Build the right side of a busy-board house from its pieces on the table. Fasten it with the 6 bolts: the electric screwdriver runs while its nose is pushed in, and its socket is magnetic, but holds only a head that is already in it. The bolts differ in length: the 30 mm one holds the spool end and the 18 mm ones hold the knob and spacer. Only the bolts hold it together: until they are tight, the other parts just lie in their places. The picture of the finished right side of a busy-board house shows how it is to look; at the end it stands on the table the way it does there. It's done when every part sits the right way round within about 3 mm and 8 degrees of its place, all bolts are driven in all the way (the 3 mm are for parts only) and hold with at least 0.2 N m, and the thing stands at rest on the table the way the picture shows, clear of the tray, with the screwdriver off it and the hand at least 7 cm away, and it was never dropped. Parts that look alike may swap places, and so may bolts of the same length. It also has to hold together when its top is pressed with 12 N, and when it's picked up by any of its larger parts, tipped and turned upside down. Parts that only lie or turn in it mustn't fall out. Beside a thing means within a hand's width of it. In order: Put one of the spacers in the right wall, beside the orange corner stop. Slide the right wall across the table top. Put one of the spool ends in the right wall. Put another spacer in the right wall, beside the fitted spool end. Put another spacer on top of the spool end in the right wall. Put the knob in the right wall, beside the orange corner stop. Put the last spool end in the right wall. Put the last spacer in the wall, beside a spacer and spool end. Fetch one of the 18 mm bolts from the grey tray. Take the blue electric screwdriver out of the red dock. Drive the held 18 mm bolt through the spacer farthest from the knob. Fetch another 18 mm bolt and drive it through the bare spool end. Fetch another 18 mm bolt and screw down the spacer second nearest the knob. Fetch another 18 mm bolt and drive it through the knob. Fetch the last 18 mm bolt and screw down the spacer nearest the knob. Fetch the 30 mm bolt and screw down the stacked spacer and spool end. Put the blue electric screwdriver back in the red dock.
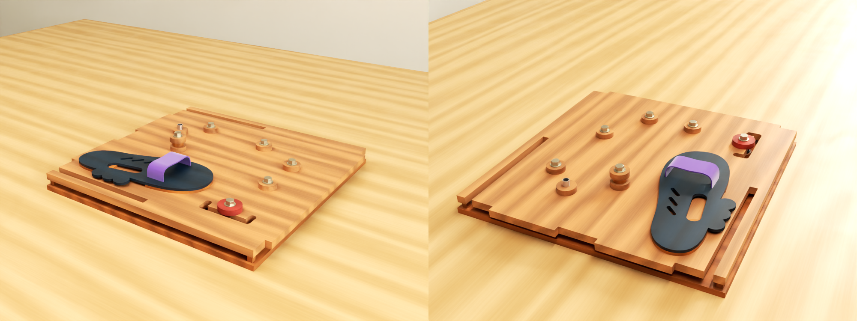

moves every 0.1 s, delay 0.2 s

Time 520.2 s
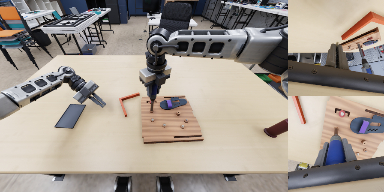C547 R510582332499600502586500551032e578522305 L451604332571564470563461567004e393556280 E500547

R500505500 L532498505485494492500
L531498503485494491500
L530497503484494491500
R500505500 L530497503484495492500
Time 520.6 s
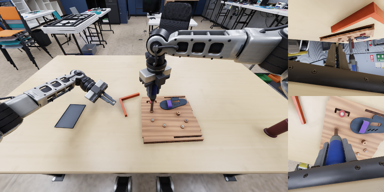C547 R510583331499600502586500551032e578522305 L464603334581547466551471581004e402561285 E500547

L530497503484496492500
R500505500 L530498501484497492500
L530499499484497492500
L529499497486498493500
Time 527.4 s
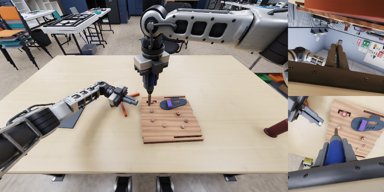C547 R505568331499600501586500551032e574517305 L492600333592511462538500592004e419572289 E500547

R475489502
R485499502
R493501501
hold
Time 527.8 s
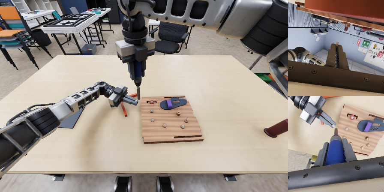C547 R493559332500600501586500551032e561511306 L492600333592511462538500592004e419572289 E500547

hold
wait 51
R499501501
R497506503
R496509503
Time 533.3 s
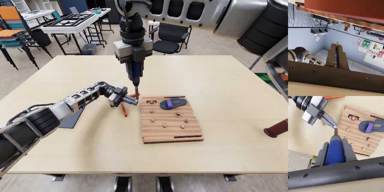C547 R492560332499600502586500551032e560511306 L492600333592511462538500592004e419572289 E500547

R498508503
R500505502
hold
hold
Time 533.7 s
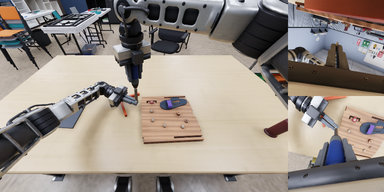C547 R491563334499600502586500551032e558513307 L492600333592511462538500592004e419572289 E500547

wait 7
R499501499
R499502499
R499504499
R500504500
R500504500
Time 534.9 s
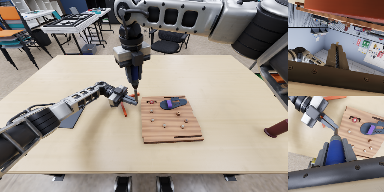C547 R491564334499600502586500551032e558514307 L492600333592511462538500592004e419572289 E500547

R500504500
R500504500
hold
hold
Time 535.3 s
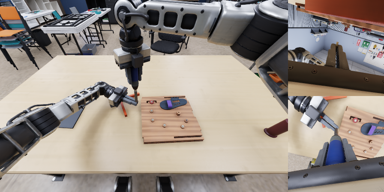C547 R491566334499600502586500551032e558515307 L492601333592511462538501592004e419572289 E500547

hold
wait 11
R500504500
hold
hold
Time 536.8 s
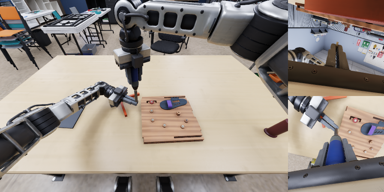C547 R491566334499600502586500551032e558515307 L492601333592511462538500592004e419572289 E500547

hold
hold
hold
hold
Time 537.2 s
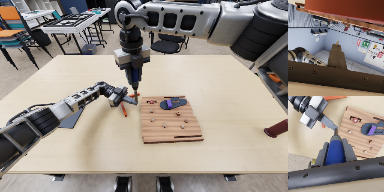C547 R491566334499600501586500551032e558515307 L492601333592511462538500592000e419572289 E500547

R500502499
hold
hold
hold
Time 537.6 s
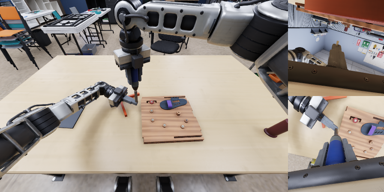C547 R491566334499600502586500551032e558515307 L492601333592511462538500592000e419572289 E500547

hold
hold
hold
hold
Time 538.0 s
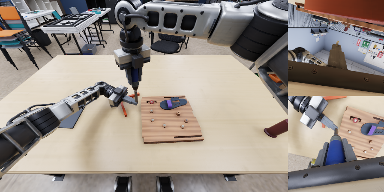C547 R491566334499600502586500551032e558515307 L492601333592511462538500592000e419572289 E500547

hold
hold
hold
hold
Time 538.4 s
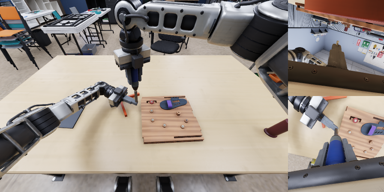C547 R491566334499600502586500551032e558515307 L492601333592511462538500592000e419572289 E500547

hold
hold
hold
hold
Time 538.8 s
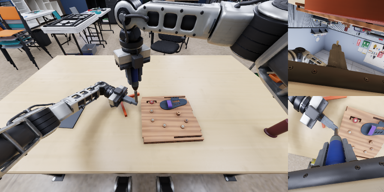C547 R491566334499600502586500551032e558515307 L492601333592511462538500592000e419572289 E500547

hold
hold
hold
hold
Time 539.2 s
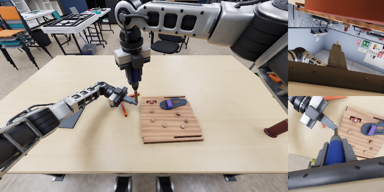C547 R491566334499600502586500551032e558515307 L492601333592511462538500592000e419572289 E500547

hold
hold
hold
hold
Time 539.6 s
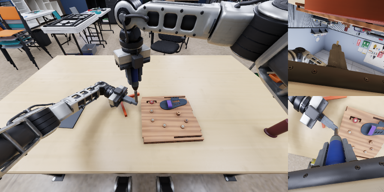C547 R491566334499600502586500551032e558515307 L492601333592511462538500592000e419572289 E500547

hold
hold
hold
hold
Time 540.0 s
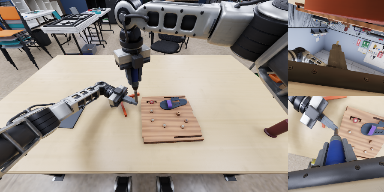C547 R491566334499600502586500551032e558515307 L492601333592511462538500592000e419572289 E500547

hold
hold
hold
hold
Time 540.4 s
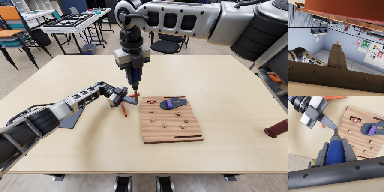C547 R491566334499600502586500551032e558515307 L492601333592511462538500592000e419572289 E500547

hold
hold
hold
hold
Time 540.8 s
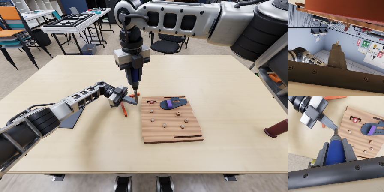C547 R491566334499600502586500551032e558515307 L492601333592511462538500592000e419572289 E500547

hold
hold
hold
hold
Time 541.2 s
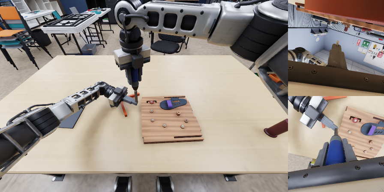C547 R491566334499600502586500551032e558515307 L492601333592511462538500592000e419572289 E500547

hold
hold
hold
hold
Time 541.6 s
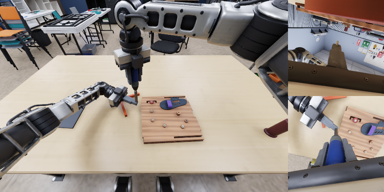C547 R491566334499600502586500551032e558515307 L492601333592511462538500592000e419572289 E500547

hold
hold
hold
hold
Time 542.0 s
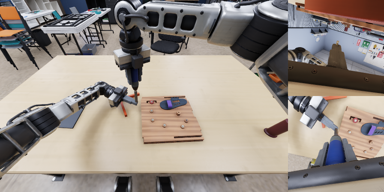C547 R491566333499600502586499551032e558515307 L492601333592511462538500592000e419572289 E500547

hold
hold
hold
hold
